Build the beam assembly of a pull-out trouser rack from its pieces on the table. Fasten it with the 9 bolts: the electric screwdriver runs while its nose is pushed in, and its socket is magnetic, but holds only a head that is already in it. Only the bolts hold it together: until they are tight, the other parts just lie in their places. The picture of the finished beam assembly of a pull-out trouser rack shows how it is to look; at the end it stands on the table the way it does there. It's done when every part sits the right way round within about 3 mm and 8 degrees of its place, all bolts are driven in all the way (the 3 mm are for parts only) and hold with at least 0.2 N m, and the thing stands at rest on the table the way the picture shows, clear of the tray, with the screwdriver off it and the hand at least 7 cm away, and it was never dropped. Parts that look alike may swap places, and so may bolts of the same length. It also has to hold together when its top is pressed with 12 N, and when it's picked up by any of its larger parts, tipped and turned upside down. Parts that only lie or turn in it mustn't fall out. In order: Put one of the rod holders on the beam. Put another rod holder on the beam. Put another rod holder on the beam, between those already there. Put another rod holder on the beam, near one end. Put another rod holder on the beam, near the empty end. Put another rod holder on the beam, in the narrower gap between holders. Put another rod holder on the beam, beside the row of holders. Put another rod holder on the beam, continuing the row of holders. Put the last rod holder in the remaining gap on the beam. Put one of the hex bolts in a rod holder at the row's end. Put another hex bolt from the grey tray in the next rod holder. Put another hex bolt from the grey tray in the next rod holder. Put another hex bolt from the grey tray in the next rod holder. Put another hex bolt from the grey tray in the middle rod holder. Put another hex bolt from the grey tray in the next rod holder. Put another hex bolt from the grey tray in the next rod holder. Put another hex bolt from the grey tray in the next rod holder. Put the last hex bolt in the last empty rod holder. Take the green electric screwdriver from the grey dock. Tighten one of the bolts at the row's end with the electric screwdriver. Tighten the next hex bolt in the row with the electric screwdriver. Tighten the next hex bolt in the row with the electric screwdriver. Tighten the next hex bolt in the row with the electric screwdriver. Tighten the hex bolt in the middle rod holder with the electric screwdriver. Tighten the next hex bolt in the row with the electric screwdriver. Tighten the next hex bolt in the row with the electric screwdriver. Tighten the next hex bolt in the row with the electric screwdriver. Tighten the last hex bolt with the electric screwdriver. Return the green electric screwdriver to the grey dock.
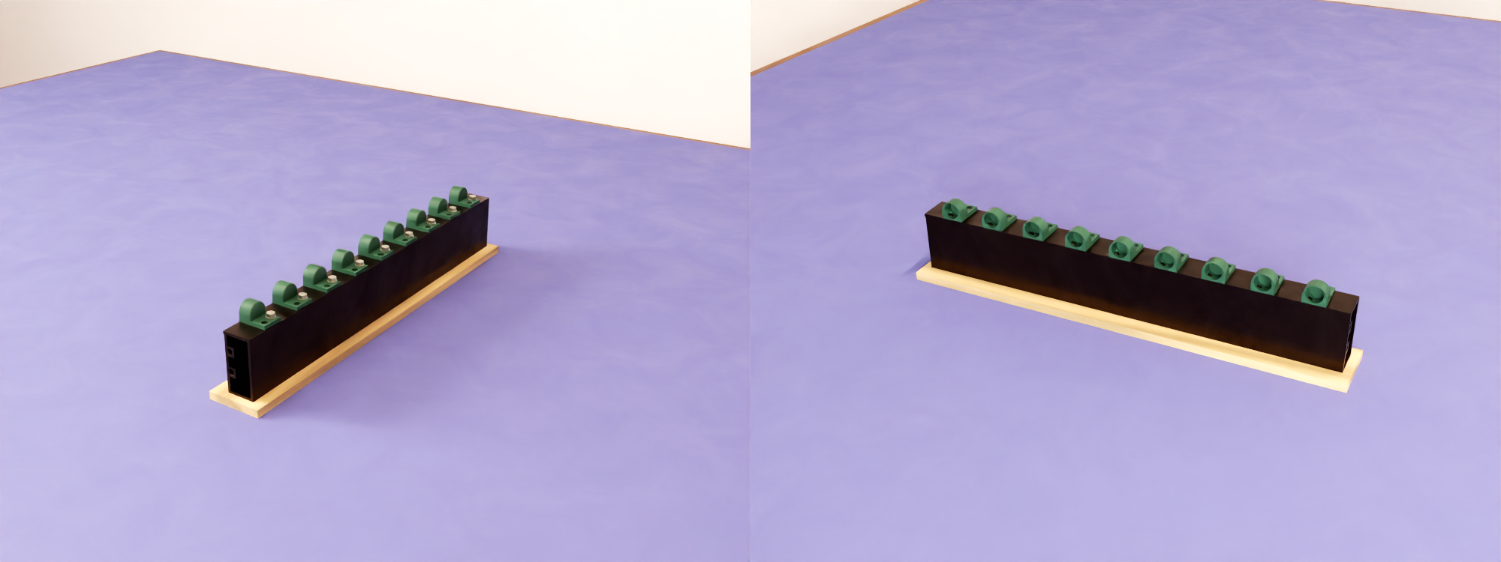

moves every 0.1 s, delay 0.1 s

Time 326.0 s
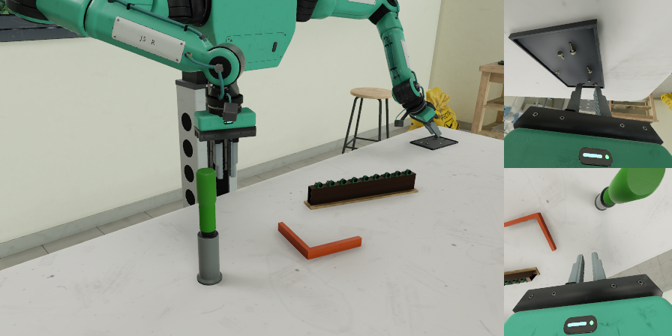C522 R487591458500600500406500466015e400505475 L668624644566574516477500597024e622519701

L500502500
L500503499
L500503500
L500503501
L500503501
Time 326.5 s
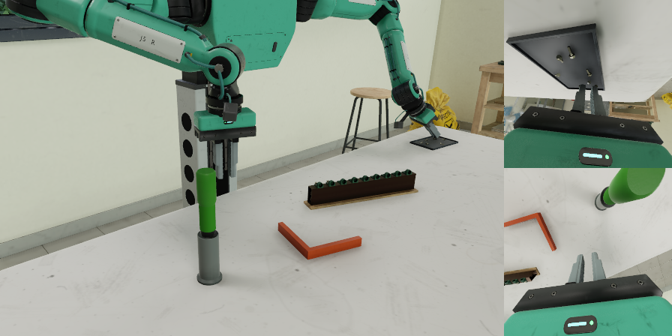C522 R487591458500600500406500466015e400505475 L668626644566573515477500597011e622520701

L499502500
L499501500
L499501501
L499502501
L499502501
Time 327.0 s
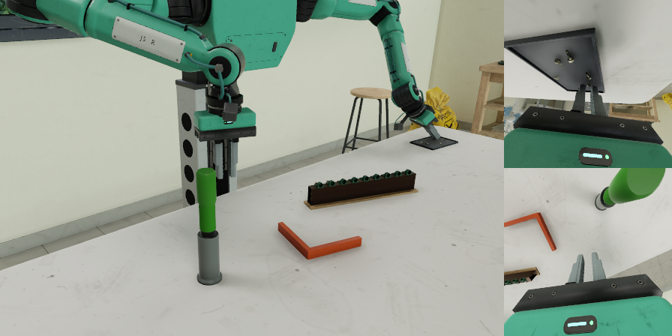C522 R487591458500600500406500466015e400505475 L669627644566573515478500597011e623520700

L499502500
L499499500
hold
L500499501
hold
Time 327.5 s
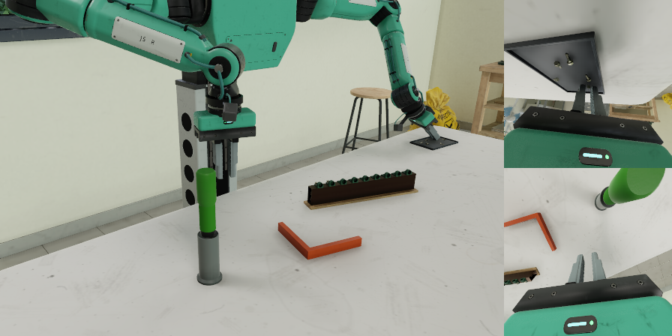C522 R487591458500600500406500466015e400505475 L668628644566573515478500597011e623521699

hold
hold
L499499500500500500489
hold
hold
hold
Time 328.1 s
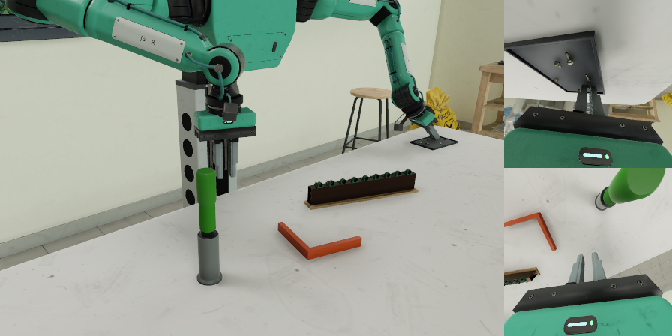C522 R487591458500600500406500466015e400505475 L668628644566573515478500597006e623521700

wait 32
L499496501
L499490500
L495480495499499501500
L489470487499496504500
L481466478498492507500
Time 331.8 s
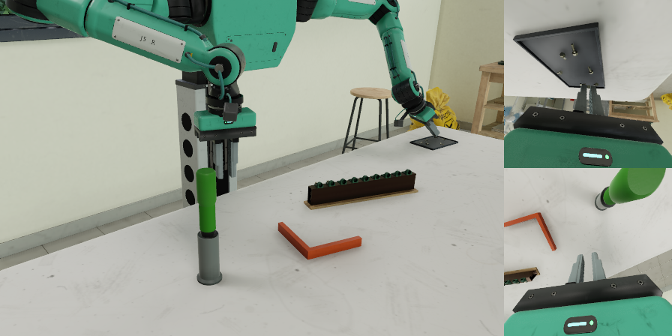C522 R487591458500600500406500466015e400505475 L667623642565574515476501597006e622519701

L472469470497488509500
L466475463496486510500
L463481460496484511500
L462485458495484512500
L462487457494484512500e517506466
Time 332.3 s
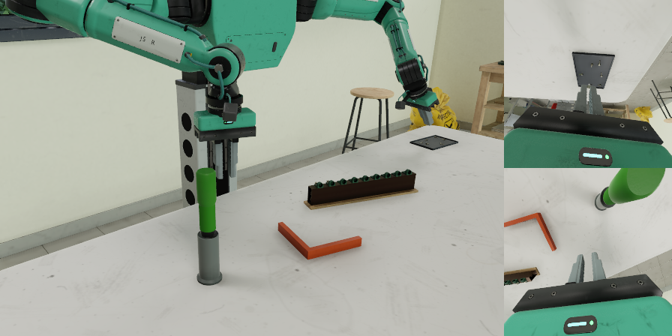C522 R487591458500600500406500466015e401505475 L651609625547585524454500589006e625519696

L461489457493483511500
L460490456492483511500
L460493455491483511500
L461494454490483510500e511507465
L461495454490483509500
